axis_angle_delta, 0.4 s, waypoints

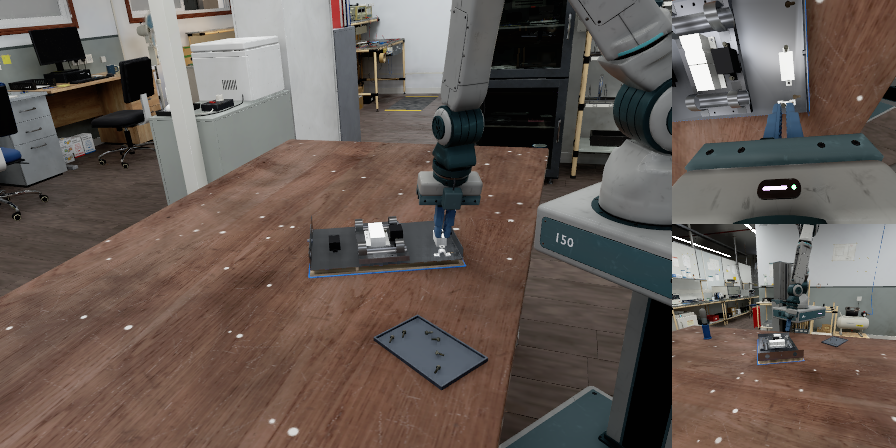R 238 -285 72, -5 -21 -98, -85 53 -7, 6. Base. Camera 864 394 497, -45 -80 -40, -85 52 -7

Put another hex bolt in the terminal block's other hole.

position: -1.9 -1.6 -2.1; rotation: -0.81 0.57 0.15 4.0; gripper: 0.5
base: 0.0 0.0 0.0
